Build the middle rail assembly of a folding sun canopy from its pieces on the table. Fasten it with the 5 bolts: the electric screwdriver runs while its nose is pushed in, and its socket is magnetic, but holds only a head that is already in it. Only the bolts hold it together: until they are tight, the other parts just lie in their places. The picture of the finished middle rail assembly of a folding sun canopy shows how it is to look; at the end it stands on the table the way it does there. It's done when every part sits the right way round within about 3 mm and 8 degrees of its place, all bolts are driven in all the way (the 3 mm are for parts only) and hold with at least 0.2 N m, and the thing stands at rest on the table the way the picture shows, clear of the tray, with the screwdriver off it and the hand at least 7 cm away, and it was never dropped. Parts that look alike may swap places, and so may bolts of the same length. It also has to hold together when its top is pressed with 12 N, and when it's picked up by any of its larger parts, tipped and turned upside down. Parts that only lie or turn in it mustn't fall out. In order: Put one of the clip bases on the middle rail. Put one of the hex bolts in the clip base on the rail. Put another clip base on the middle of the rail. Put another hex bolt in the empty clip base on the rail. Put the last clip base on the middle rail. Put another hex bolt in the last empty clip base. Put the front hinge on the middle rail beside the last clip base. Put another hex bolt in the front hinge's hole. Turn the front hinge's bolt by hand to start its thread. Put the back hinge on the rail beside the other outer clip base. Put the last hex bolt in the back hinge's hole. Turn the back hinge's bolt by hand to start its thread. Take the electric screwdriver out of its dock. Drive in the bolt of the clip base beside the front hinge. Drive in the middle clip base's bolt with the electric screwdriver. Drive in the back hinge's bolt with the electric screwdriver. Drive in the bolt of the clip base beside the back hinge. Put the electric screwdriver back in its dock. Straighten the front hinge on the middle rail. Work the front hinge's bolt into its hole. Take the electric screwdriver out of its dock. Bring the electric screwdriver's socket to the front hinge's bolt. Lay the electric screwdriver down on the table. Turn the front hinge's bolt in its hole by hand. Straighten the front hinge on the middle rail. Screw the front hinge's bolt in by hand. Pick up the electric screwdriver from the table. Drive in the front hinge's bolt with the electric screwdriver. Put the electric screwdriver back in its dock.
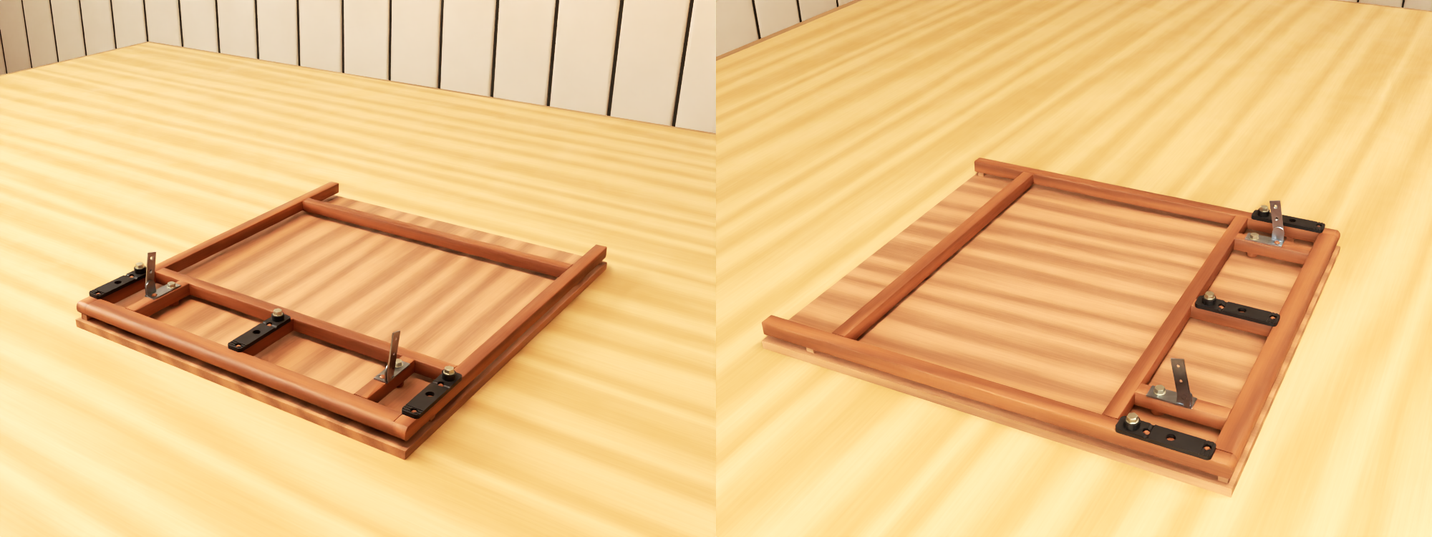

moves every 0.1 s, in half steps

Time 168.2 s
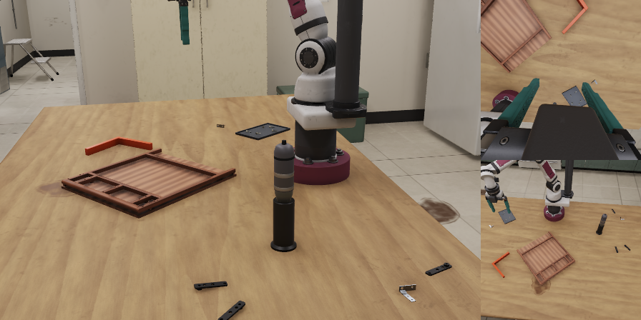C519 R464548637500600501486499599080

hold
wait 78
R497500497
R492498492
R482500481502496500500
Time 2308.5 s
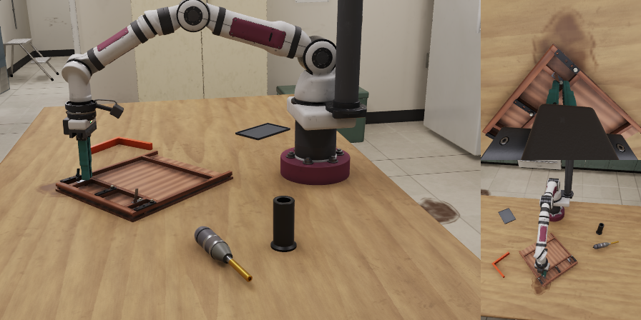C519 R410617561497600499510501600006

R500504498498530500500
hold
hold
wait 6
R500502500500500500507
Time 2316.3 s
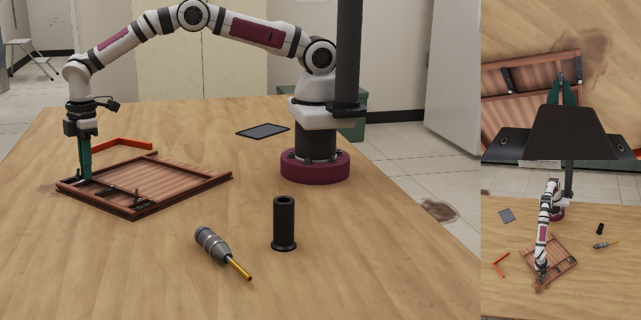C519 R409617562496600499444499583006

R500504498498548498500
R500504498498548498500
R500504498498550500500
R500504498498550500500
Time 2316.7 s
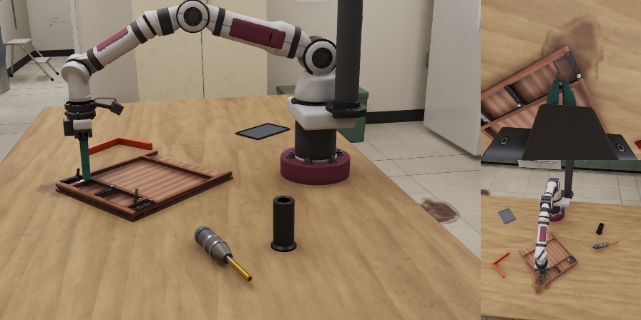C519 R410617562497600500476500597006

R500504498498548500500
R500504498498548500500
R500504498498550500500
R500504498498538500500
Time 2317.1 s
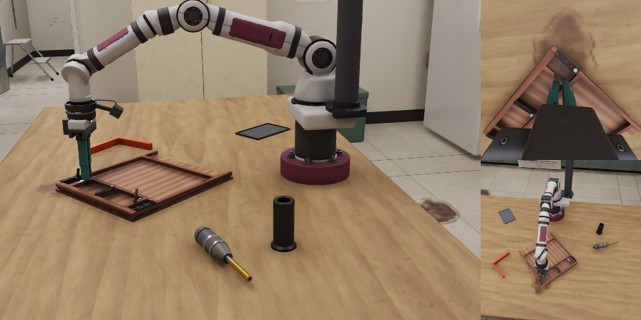C519 R409617561497600499511501599006

hold
hold
hold
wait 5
R500504498500500500507
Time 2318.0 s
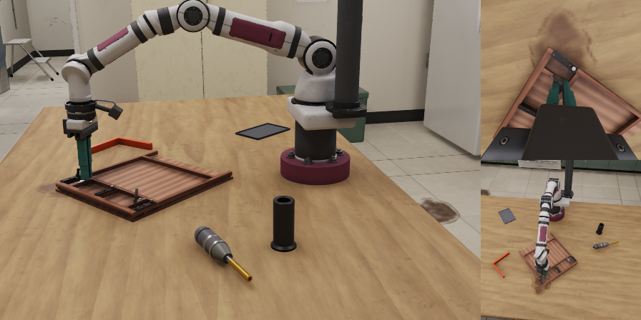C519 R409617561497600499518501598006

hold
hold
hold
hold
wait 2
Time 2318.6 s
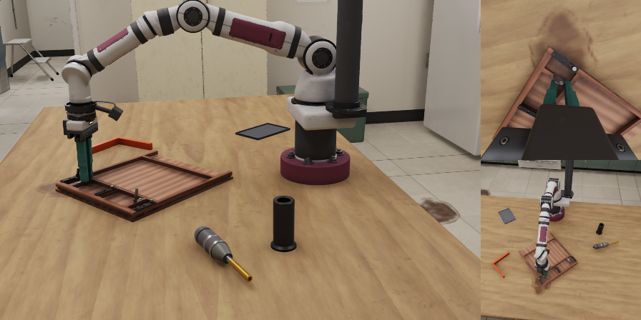C519 R410617561497600499518501598013

R502498500
R502496502500498500500
R502496502500470500500
R502498502502432500500
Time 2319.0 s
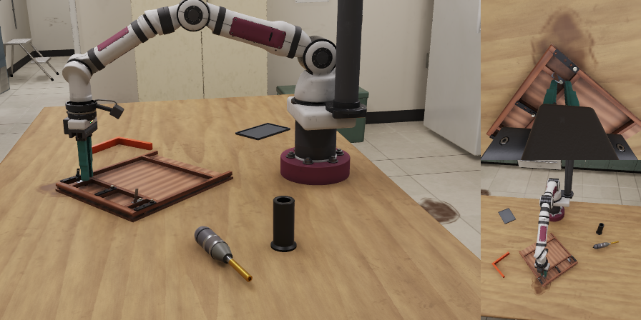C519 R410617561497600499504501600013

R499500504504410501500
R499500504504404501500
R499500504504402501500
R498500502502404502500
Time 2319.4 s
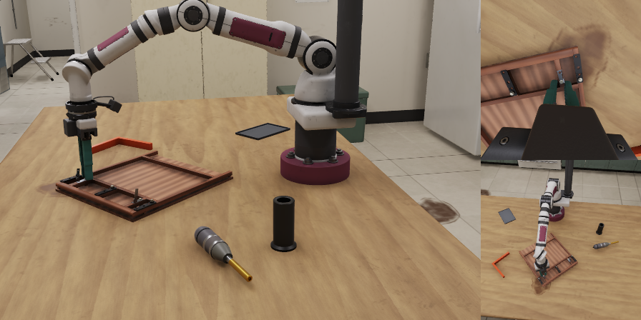C519 R410617562497600500439499579013

R498500502502434502500
R500500500502472500500
hold
hold
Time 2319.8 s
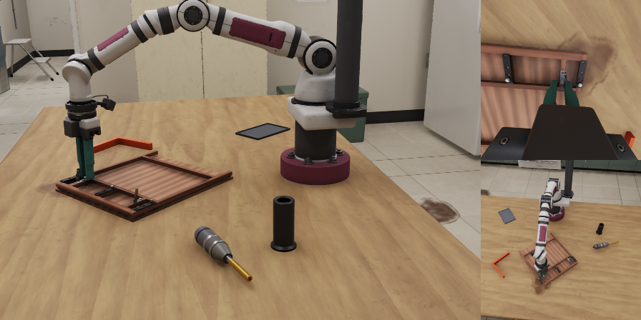C519 R410617562497600500424498565013

hold
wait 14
R498500500
R496500501
hold
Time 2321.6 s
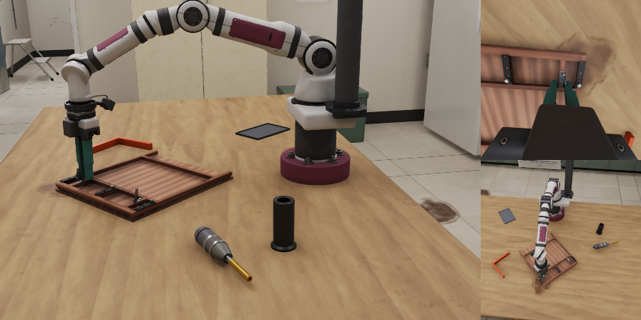C519 R409617562497600500424498565013

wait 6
R500500500500500500497
R500500500500500500496
R500500500500500500509
R500500500500500500497
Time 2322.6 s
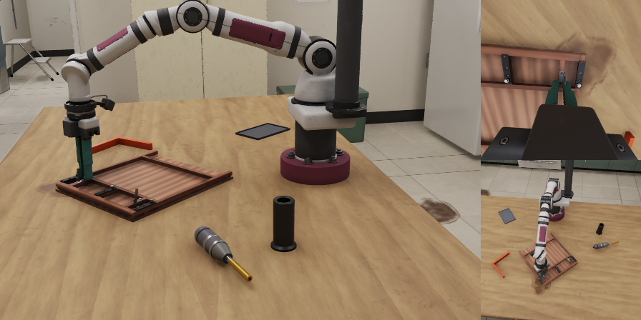C519 R409617563497600500424498565009

hold
hold
hold
hold
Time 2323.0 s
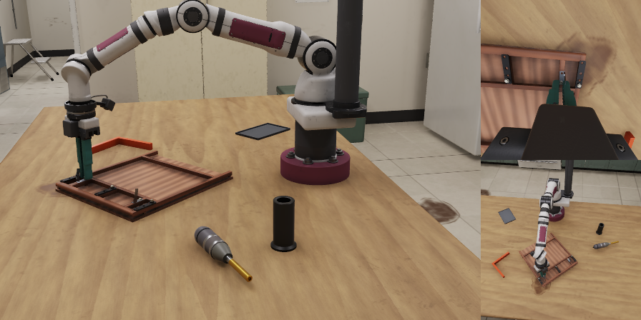C519 R409617562497600500424498565006

hold
hold
hold
hold
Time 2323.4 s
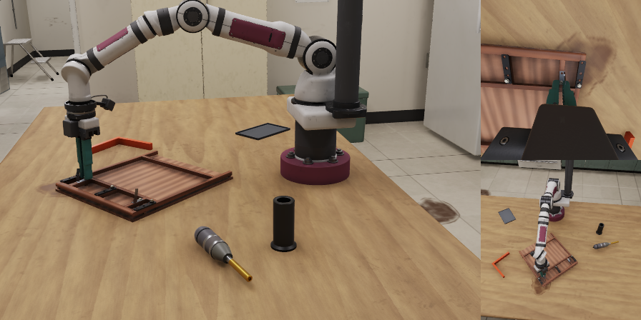C519 R409617562497600500424498565006

hold
hold
hold
R498502500
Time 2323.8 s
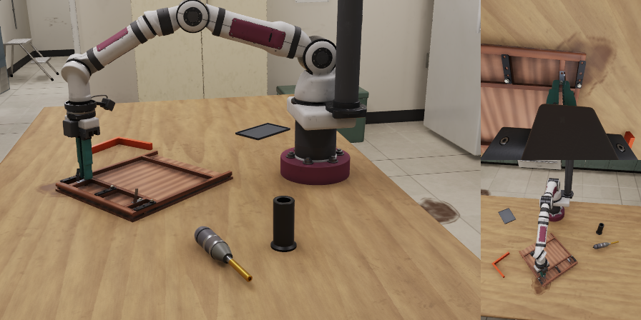C519 R409617562497600500424498565006

R498504500
R498506500
R500506500500510500500
R500504498498528500500
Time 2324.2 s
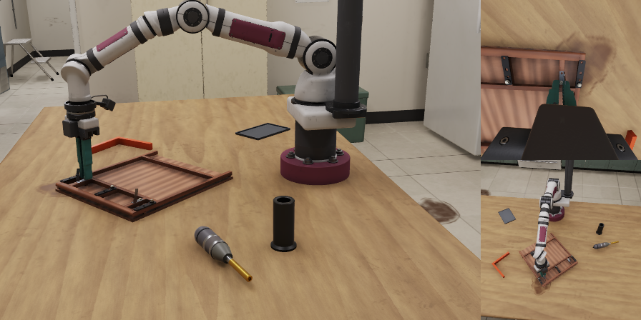C519 R409617562497600500428498569006

R500504498498542500500
R500504498498548500500
R500504498498550500500
R500504498498550500500
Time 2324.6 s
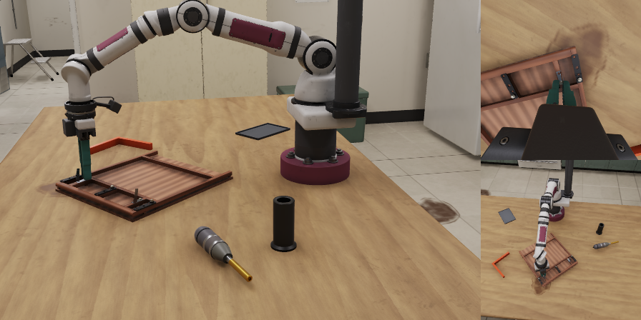C519 R409617562497600499455499589006

R500504498498550500500
R498504498498548500500
R498502498498548500500
R498504498498548500500
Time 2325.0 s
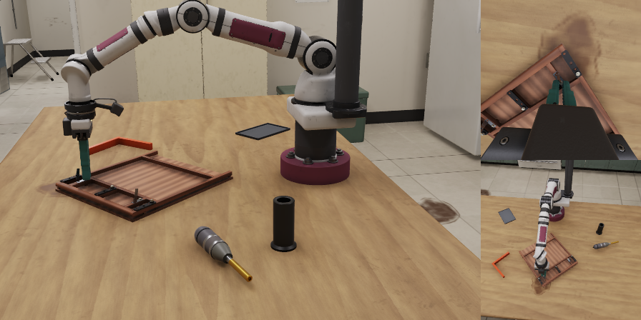C519 R409617562497600499488500599006

R498504498498550500500
R498504498500550500500
R498504498500538502500
R498504498500520502500
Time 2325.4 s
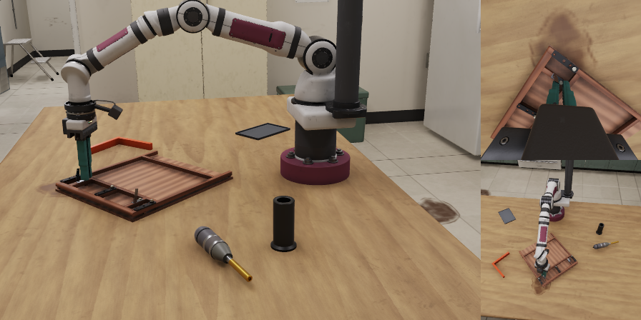C519 R409617561497600500518501598006

hold
hold
hold
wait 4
R500504500498500500507
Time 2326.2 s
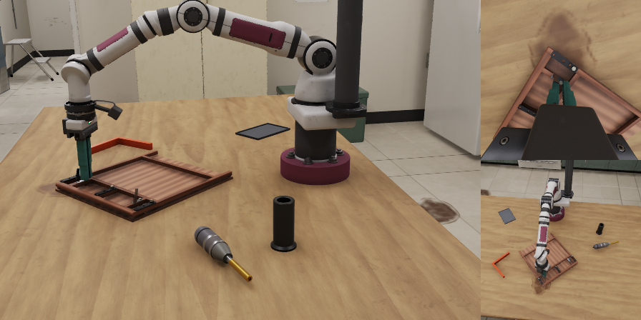C519 R409617561497600500519501598006

hold
hold
hold
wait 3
R500498500
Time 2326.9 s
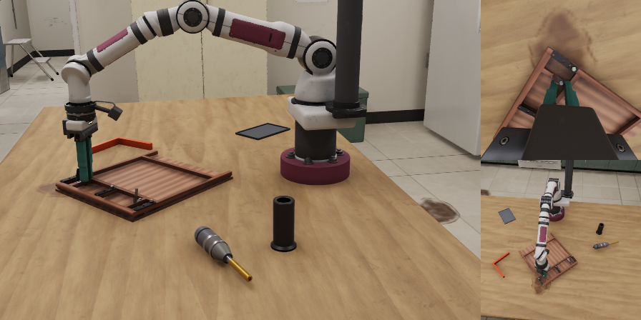C519 R409617561497600499519501598013

R500494500500498500500
R500494500502472500500
R502498502502436500500
R502500502502410502500
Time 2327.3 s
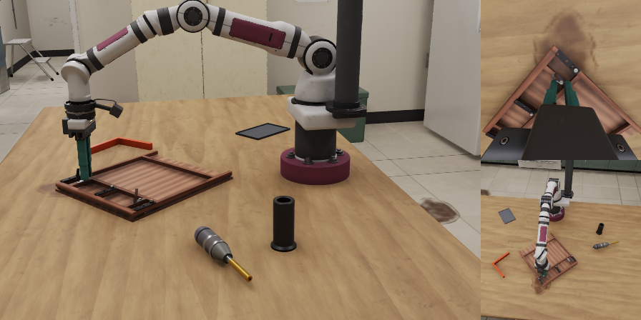C519 R410617561497600499497501600013

R499500504503404503500
R497500503504404501500
R498500502504406501500
R500500502502430500500
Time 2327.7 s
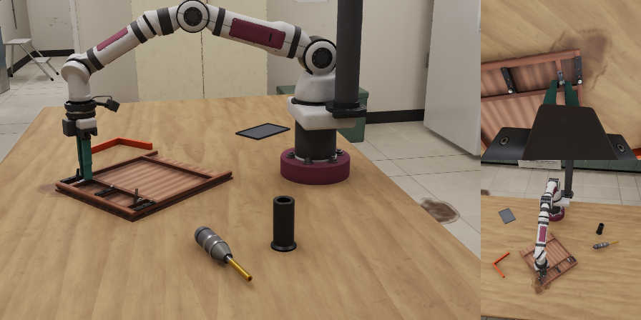C519 R409617562497600499434498575013

hold
R500500500500492500500
hold
hold
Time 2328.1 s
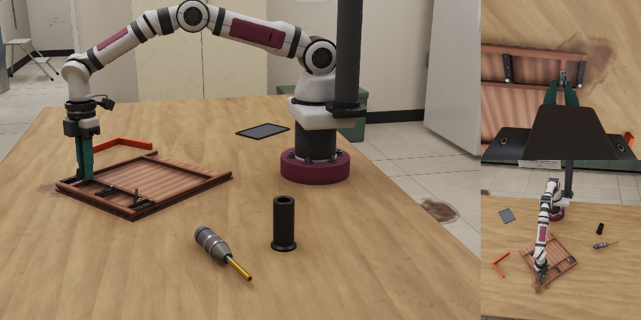C519 R409617562497600499424498565013

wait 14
R500500500500500500497
R500500500500500500509
hold
R500500500500500500497
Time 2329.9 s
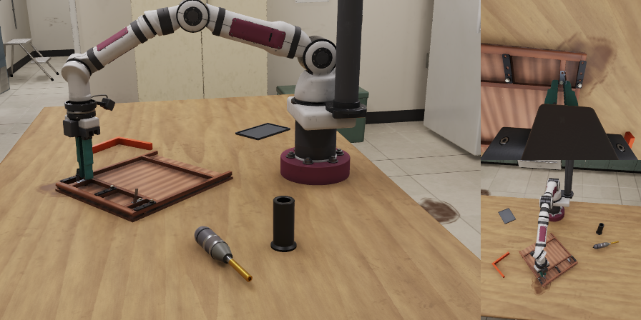C519 R409617562497600499424498565010

hold
R500500500500500500497
R500500500500500500497
R500500500500500500497
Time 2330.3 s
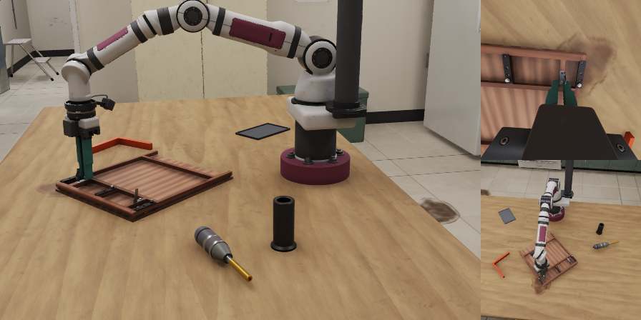C519 R409617562497600499424498565009

hold
hold
hold
hold
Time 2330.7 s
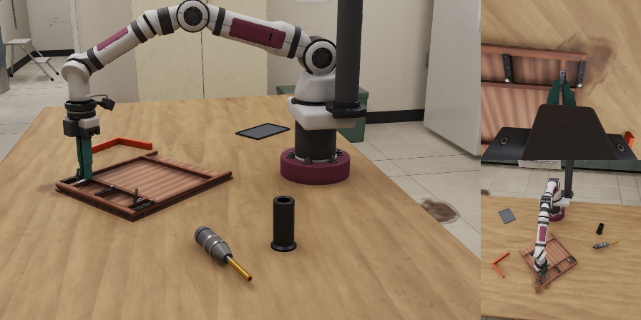C519 R409617562497600499424498565005

hold
R500500500500500500509
hold
R500502500500500500506
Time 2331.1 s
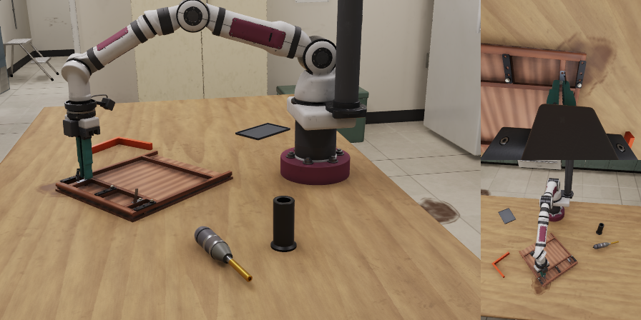C519 R409617562497600499424498565006

hold
R500504500
hold
R500504500500508500500
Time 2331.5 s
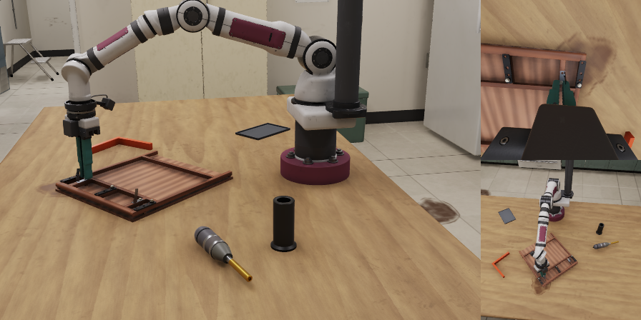C519 R409617562497600499424498565005

R500504500500526500500
R500504498498542500500
R500504498498548500500
R500504498498548500500
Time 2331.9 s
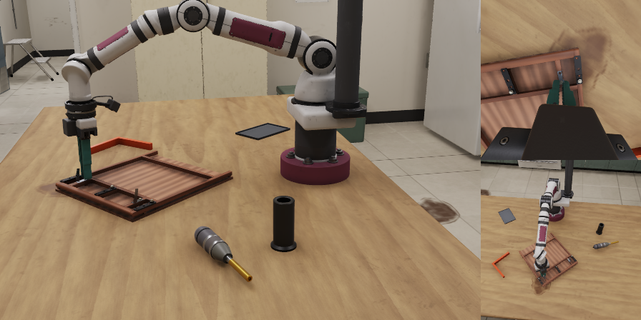C519 R409617562497600499446499584005

R500504498498548500500
R500504498498550500500
R500504498498550500500
R500504498498548500500
